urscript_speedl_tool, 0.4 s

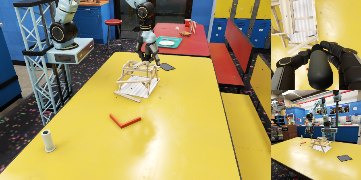R 62 459 1201, 4 100 4, 86 -1 -51, 24, tips 0 -21 175, 30 20 177, 0 27 178, -30 95 176. Base. Camera 729, 0 49 87, 100 1 0

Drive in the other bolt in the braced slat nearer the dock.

speedl(in_tool([0.025, -0.006, 0.039, -0.01, 0.01, 0.10]), a=5)
rq_move(240)
set_thumb([0.000, 0.000, 0.000])
set_index([0.000, 0.000, 0.000])
set_middle([0.000, 0.000, 0.000])
set_ring([0.000, 0.000, 0.000])
set_base([0.000, 0.000, 0.000])
